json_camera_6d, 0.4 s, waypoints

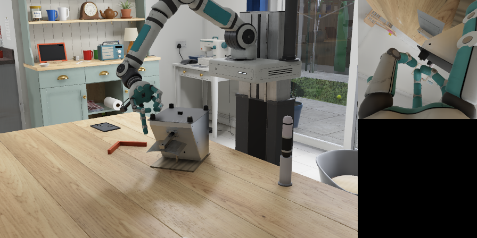R -92 -33 1560, 46 62 -63, 89 -35 30, 12, tips 0 -14 133, 113 -37 129, 8 11 132, -8 11 132, -111 -36 131. Base. Camera 571, -2 -97 -24
{"arm": {"position": [-0.092, -0.033, 1.560], "rotation": [0.036, 0.703, 0.710, 0.885, -0.352, 0.304], "gripper": 0.012, "thumb": [0.000, -0.014, 0.133], "index": [0.113, -0.037, 0.129], "middle": [0.008, 0.011, 0.132], "ring": [-0.008, 0.011, 0.132], "little": [-0.111, -0.036, 0.131]}, "base": [0.000, 0.000, 0.000]}

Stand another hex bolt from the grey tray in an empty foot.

{"arm": {"position": [-0.091, -0.042, 1.559], "rotation": [-0.392, 0.502, 0.771, 0.849, -0.126, 0.513], "gripper": 0.014, "thumb": [0.000, -0.015, 0.133], "index": [0.113, -0.037, 0.129], "middle": [0.009, 0.012, 0.132], "ring": [-0.009, 0.012, 0.132], "little": [-0.113, -0.037, 0.130]}, "base": [0.000, 0.000, 0.000]}
